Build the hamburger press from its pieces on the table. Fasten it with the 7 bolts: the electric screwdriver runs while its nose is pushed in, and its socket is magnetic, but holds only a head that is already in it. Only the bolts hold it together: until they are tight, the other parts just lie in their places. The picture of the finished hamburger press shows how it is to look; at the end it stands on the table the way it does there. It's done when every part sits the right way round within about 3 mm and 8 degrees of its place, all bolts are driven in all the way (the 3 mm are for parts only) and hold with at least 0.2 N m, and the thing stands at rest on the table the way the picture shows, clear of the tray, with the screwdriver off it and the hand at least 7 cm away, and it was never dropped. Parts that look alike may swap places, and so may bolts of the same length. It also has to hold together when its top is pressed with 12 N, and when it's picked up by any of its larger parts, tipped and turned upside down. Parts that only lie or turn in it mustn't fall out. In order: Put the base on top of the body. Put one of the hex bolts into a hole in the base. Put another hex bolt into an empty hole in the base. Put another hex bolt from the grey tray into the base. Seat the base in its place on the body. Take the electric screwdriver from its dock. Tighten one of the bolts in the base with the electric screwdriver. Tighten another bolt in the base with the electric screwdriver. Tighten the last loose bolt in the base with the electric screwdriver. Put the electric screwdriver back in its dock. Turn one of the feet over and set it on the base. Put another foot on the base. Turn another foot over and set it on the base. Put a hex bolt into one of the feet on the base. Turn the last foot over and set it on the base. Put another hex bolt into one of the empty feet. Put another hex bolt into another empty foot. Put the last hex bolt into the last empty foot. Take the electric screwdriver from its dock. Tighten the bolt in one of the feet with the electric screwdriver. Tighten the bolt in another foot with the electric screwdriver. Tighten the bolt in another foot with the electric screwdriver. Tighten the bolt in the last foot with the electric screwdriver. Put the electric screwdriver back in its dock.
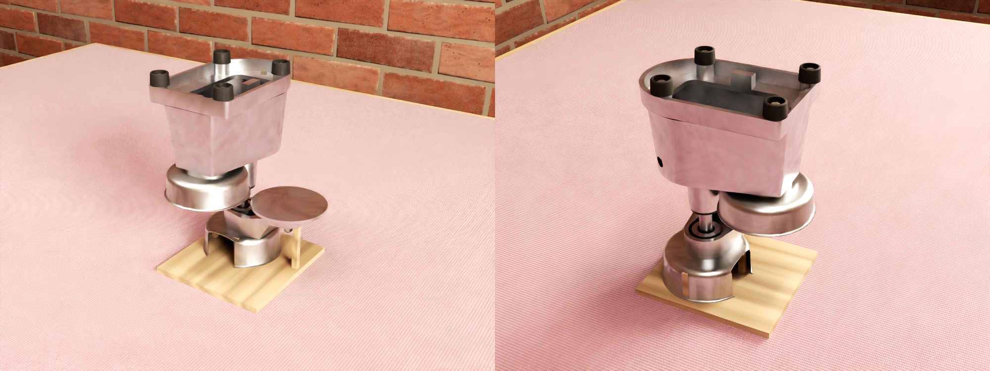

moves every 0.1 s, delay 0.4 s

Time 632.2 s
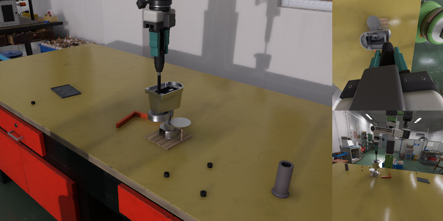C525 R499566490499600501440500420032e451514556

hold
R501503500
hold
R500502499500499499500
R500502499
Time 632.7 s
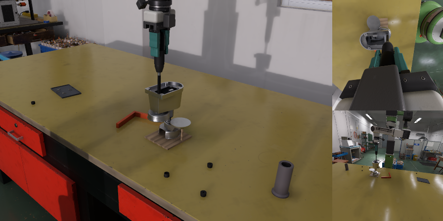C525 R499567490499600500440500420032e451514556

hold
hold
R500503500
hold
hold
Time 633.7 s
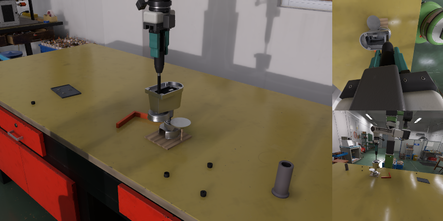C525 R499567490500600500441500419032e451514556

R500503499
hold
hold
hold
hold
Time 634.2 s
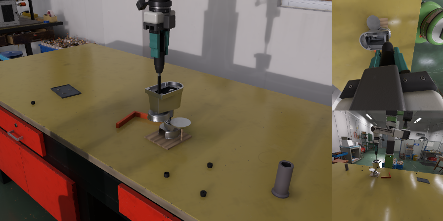C525 R499567490499600500441500419032e451514556

hold
hold
hold
hold
hold
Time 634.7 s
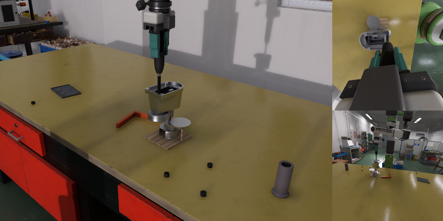C525 R499568490500600501441500419032e451514556

hold
hold
hold
hold
hold
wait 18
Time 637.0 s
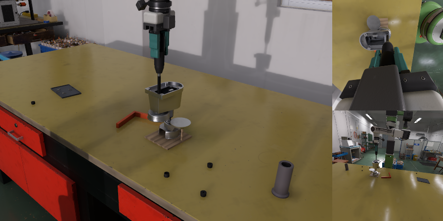C525 R499568490500600501441500419032e451514556

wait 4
R501502500
R501498500e500496501
R501493500
R501491500
R501488499
R503486497
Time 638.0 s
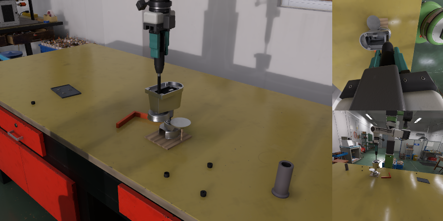C525 R499567490499600500441500419032e451514556

R505488496
R504493497
hold
hold
hold
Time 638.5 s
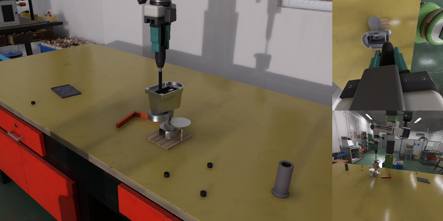C525 R500562489500600500441500419032e454510556

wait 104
R500498499
R503492497
R508487494
R521493485500499501500
R535503476
R542510470500498500500e552504478
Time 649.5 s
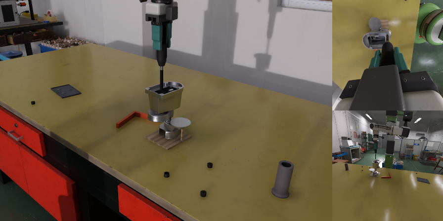C525 R501560488500600500441500419032e455510556

R543511469
R542510468500498499500
R542510467499498499500e544504471
R543509467500498499500
R544509469500498499500
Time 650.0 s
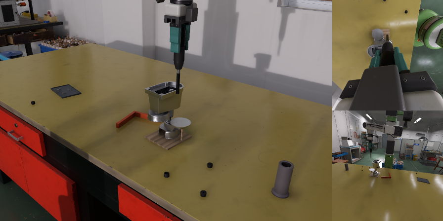C525 R518562476499600501443500418032e477510547

R544510469500498499500
R543510470500498499500e532503465
R543509471500498499500
R543508471499498500500e528500463
R543509470499498500500
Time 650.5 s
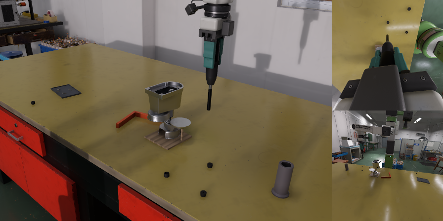C525 R541568459499600500446500416032e499513530

R543509469500498499500
R543509469500498499500
R544509470500498499500e521498453
R543509471500498499500
R541508472500498499500
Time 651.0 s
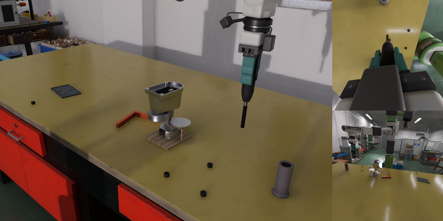C525 R563573443499600500449499414032e514514508

R531511478
R519514487500499499500
R509518496
R504520499
R501524500500500499500
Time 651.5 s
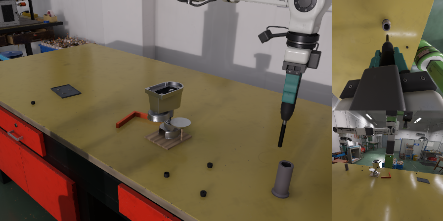C525 R584579428499600500452499412032e523514482

R500527499e498511495
R500527500
R501527500
R500527501
R499527500
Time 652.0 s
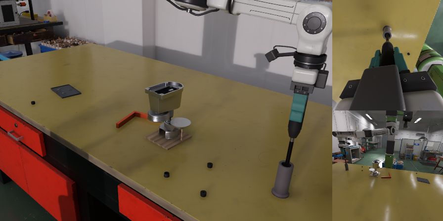C525 R586591426500600500452500412032e522520477

R500521500
R500514500
R500510500
R499509500
R500509500
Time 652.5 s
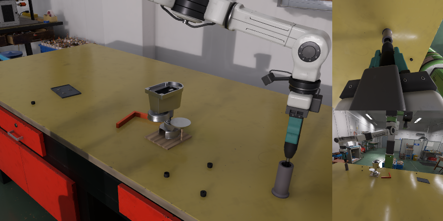C525 R586606426500600500452500412032e521527472

R500509500
R500506500
R500501500
hold
hold
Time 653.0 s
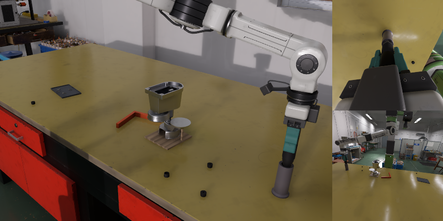C525 R586611427500600500452500412032e520529470

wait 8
R500500499500500500517
hold
hold
hold
hold
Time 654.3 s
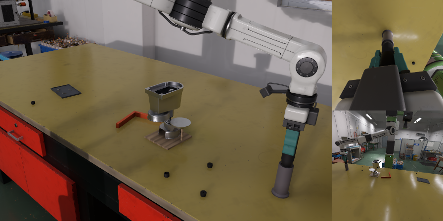C525 R586612427500600500452500412032e520530469

hold
hold
hold
hold
hold
hold
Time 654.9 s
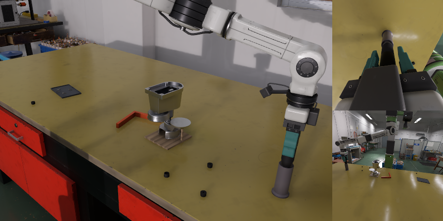C525 R586612426500600500452500412049e520530469

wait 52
R500494500
R500483500
R500472501e504485513
R500467501
R500465500
R500466500
R497466502500499500496
R489468507500499501500
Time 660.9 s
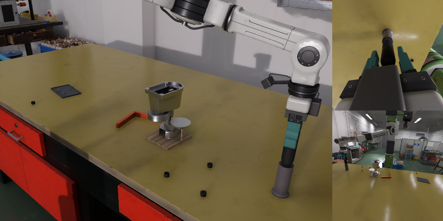C525 R587602427500600500452500412049e521524474

R479474513500498503500e497489532
R466485520499496504500
R458493525499495505500
R455496526500495506500e483505544
R454496525500495506500
